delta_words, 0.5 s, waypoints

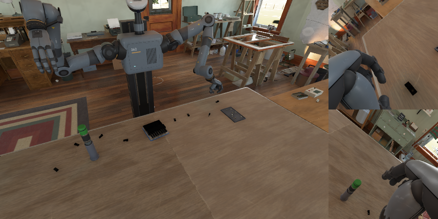R -482 254 673, 0 100 0, 38 0 -92, 96, tips 17 -13 122, 29 106 123, 6 107 125, -18 107 121. L 385 656 1075, -1 100 0, -92 -1 -40, 11, tips 17 -27 107, 26 -65 109, 6 -44 75, -13 -40 67. Base. Camera 722, -1 60 80, 100 2 0

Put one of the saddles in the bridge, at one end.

R near 1t500500500i500500500m500500500r500500500 L right 21 up 2 near 9 tipnear 1 cw 35 open 1t500500500i500500500m500500500r500500500 B500500500
